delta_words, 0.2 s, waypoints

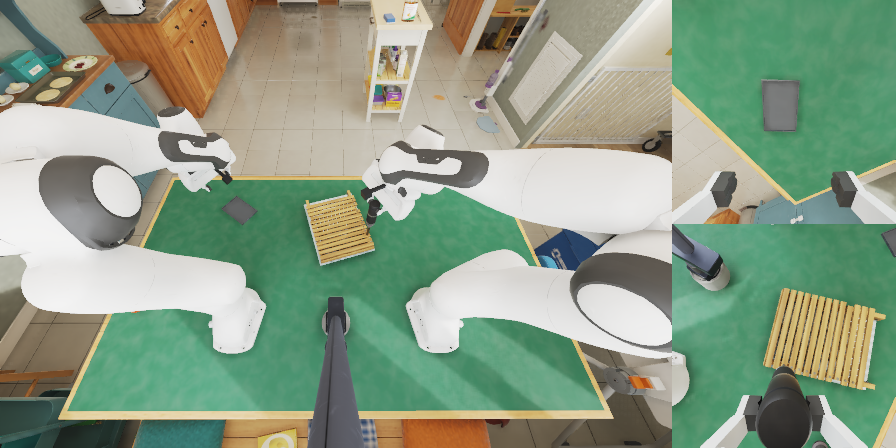R 133 628 433, -41 89 -22, -50 -1 87, 36. L -451 657 572, 0 100 0, -57 0 -82, 80. Head 0 60. Camera 1656, 0 87 50, 100 0 0

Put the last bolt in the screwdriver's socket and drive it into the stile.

R left 1 away 1 tipnear 1 close 10 E500500
